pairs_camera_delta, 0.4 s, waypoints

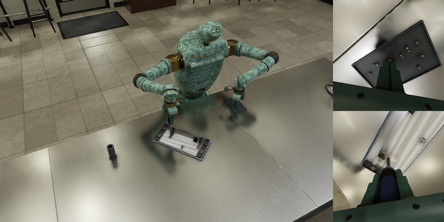R 25 50 1463, 2 73 68, 32 64 -70, 30. L 488 -40 1748, 2 73 69, 45 -62 64, 2. Base. Camera 1192, -2 -73 -68

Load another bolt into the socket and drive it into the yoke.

R: position x=+0 y=+0 z=+0 grip=-30 | L: position x=+0 y=+0 z=+0 rotation rx=+0.1 ry=+0.0 rz=+0.0 grip=-2 | base forward=+0 left=+0 turn_left=+0.0
